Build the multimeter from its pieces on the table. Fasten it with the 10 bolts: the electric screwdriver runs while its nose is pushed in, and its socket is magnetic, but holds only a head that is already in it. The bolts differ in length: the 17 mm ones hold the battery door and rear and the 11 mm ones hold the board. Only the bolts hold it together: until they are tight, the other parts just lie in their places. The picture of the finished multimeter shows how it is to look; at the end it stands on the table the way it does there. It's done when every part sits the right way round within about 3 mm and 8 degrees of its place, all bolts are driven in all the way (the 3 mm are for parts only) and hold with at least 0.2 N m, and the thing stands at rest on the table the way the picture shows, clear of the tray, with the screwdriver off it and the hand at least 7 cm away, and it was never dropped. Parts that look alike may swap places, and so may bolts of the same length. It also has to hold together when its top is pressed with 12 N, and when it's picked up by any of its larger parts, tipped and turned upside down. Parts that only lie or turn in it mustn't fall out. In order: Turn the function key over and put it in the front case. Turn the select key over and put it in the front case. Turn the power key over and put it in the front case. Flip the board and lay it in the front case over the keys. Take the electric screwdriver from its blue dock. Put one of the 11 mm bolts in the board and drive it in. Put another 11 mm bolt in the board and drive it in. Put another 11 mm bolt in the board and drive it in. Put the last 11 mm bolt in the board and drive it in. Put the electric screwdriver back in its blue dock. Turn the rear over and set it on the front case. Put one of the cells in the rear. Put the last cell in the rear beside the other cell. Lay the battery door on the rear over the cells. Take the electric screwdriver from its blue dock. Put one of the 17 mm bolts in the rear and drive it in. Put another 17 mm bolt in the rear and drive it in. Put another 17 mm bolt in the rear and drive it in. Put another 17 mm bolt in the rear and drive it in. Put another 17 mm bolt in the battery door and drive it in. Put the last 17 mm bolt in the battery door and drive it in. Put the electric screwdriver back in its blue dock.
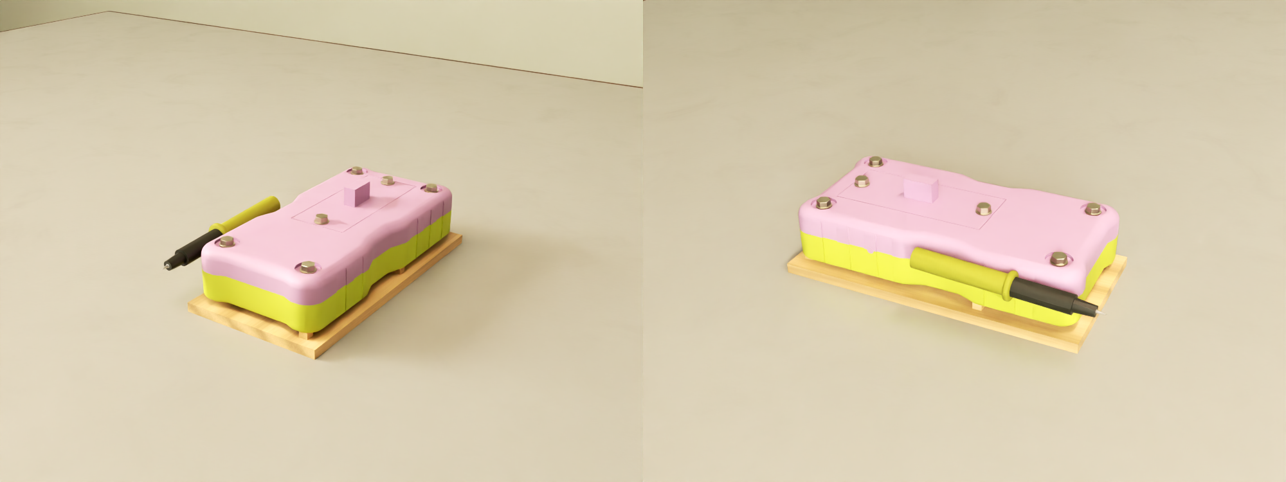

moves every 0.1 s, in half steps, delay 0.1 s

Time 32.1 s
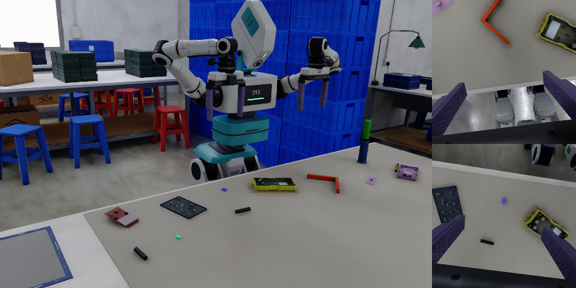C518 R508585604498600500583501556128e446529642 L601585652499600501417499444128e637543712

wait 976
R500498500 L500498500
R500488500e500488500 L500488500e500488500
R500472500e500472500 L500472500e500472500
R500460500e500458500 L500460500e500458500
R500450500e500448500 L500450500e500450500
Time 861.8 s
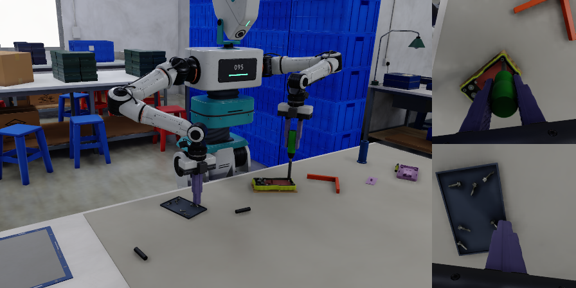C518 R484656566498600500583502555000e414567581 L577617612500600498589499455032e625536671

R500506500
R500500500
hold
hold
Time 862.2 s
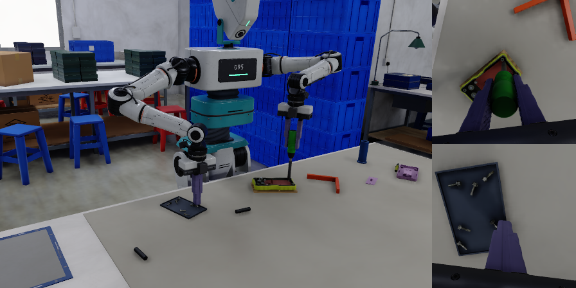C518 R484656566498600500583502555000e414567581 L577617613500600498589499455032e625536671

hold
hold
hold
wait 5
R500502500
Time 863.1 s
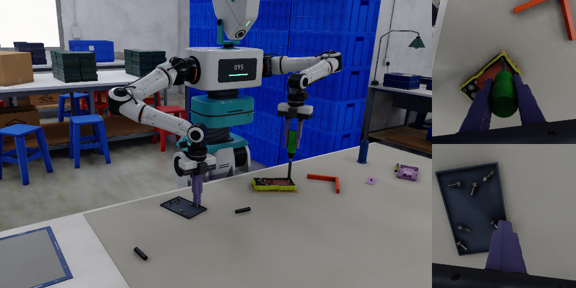C518 R484656566498600500583502555000e414567581 L577617612500600498589499455032e625536671

R499502498
R498502494
R496502489
R496502484
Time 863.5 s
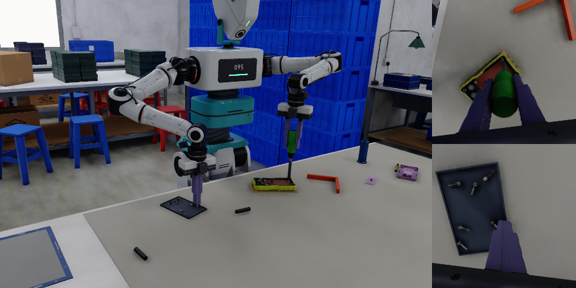C518 R484656565498600500583502555000e414567581 L577617613500600498589499455032e625536671

R496502484
R498502488
R497500493
R500498496500500500510
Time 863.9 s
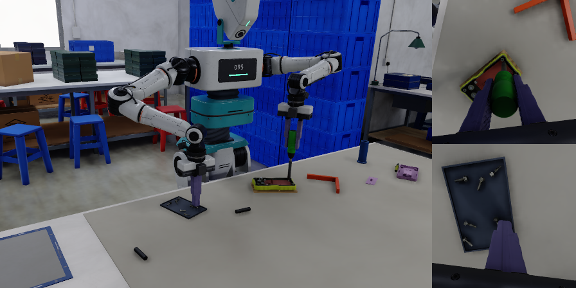C518 R483656563498600500583502555000e415567581 L577618612500600498589499455032e625536671

R500494496
R505490492
R512490485
R518492479
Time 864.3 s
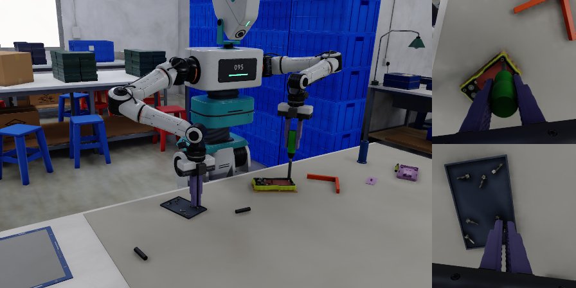C518 R484655561498600500583502555010e415567580 L577617612500600498589499455032e625536671

R516494481
R512498485
R505498492500500500500
hold
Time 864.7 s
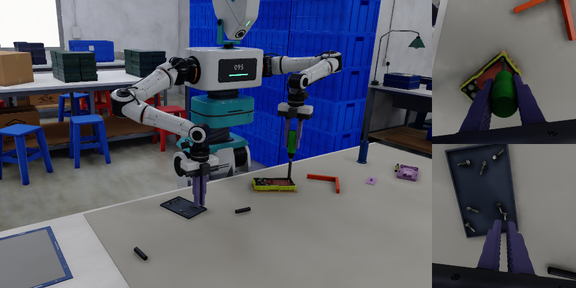C518 R487654557498600500583501555010e418568578 L577617612500600498589500455032e625536671

R500500500
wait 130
R500500500500500500503
R499502503500496500500
R500504504500490500500
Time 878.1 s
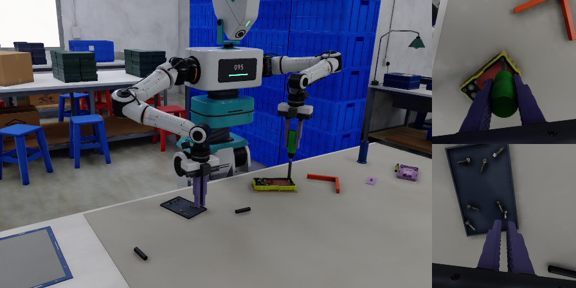C518 R487654557498600500583502555010e418568578 L577617612500600498589499455032e625536671

R498506505500486500500
R496506508500482500496
R496508508500482500500
R498510505501486502500
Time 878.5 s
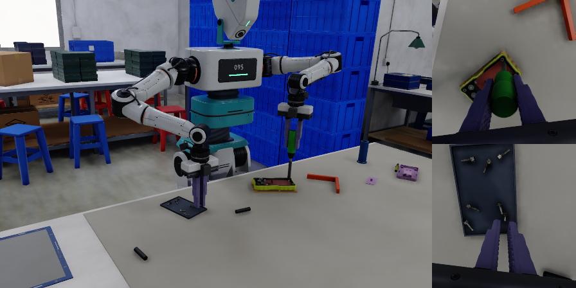C518 R487655558498600500577502563013e418568579 L577618612500600498589500455032e625536671

R499512503501492502500
R499514503500496500500
R499512503
R500508500
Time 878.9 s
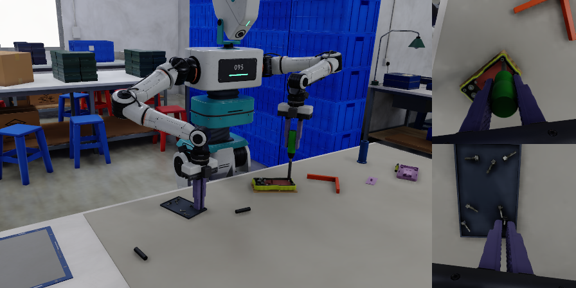C518 R486658559497600500572502569008e418569579 L577618612500600498589500455032e625536671

R500504500
R500502500
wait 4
R500502500500500500497
hold
hold
hold
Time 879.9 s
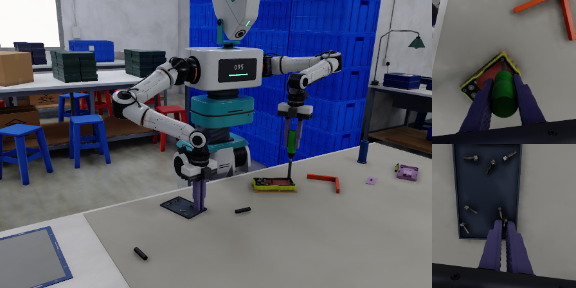C518 R486659559497600500572502569008e419569579 L577617613500600498589499455032e625536671

hold
R500502500500500500497
hold
hold
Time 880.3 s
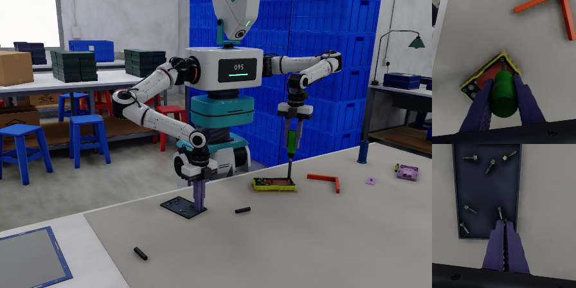C518 R486659559498600500572502569003e419569579 L577617613500600498589499455032e625536671

R500502500500500500504
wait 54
R500496500
R500484500
R511472507503508501500
